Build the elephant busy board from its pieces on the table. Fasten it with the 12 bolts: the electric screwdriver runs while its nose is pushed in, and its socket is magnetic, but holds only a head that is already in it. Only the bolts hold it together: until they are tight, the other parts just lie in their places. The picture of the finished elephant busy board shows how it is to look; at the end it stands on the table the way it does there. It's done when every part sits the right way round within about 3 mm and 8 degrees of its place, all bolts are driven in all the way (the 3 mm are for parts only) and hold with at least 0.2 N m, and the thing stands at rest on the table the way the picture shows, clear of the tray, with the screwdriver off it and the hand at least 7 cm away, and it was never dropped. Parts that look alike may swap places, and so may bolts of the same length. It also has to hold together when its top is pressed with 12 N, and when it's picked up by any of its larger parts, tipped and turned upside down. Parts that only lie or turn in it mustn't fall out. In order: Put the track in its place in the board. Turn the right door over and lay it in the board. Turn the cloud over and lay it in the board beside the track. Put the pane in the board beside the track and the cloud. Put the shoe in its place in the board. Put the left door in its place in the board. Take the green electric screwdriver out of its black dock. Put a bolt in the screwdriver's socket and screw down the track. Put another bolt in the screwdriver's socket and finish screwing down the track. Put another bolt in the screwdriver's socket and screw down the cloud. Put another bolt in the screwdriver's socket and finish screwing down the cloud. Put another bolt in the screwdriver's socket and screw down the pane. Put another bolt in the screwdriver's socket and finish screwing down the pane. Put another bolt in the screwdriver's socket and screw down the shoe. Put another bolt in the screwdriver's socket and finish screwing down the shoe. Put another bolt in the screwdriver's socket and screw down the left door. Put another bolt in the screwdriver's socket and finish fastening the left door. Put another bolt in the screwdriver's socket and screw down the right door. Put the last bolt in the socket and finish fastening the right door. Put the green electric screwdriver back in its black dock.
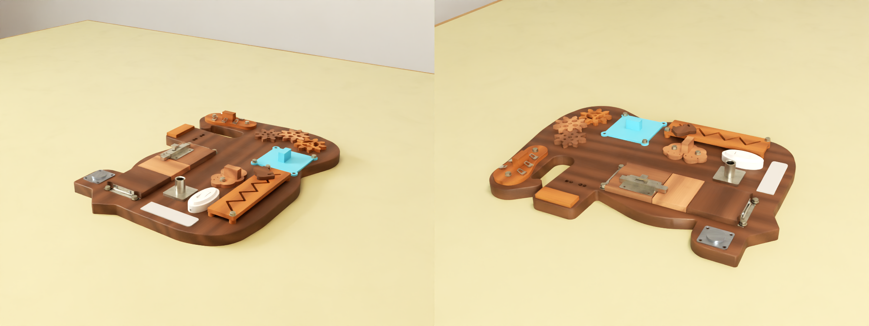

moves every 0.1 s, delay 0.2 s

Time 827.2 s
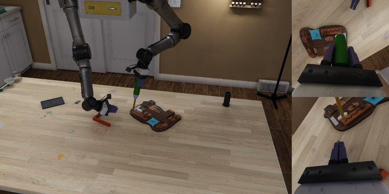C533 R452746598580548535532515406002e401664636 L487705606480597488450500587037e554641666

hold
hold
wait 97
L500501501
L501503501
L501504501
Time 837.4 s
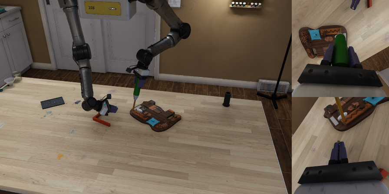C533 R452746598580548535532515406002e401664636 L487706606479597488450500587037e554640667

L501503501
L500502500
L499501500
L499501499
L499500499
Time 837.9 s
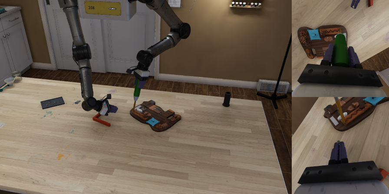C533 R452746598580548535532515406002e401664636 L487708606479597488450500587037e554641667

L499499500
L498499500
L497500499
L498500498
hold
